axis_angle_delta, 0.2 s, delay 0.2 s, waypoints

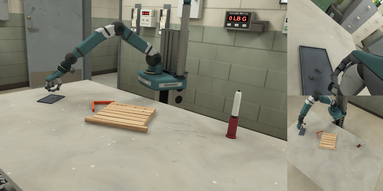R 754 21 34, 2 -2 -100, 100 3 2, 0, tips 18 40 106, 19 53 107, 6 45 63. Base. Camera 905 1599 501, -42 -86 -29, -90 42 6

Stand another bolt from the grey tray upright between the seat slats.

position: -1.2 3.7 1.2; rotation: 0.17 0.56 -0.81 0.7; thumb: 0.0 0.1 0.0; index: 0.0 -0.2 -0.1; middle: 0.0 -0.1 0.2
base: 0.0 0.0 0.0
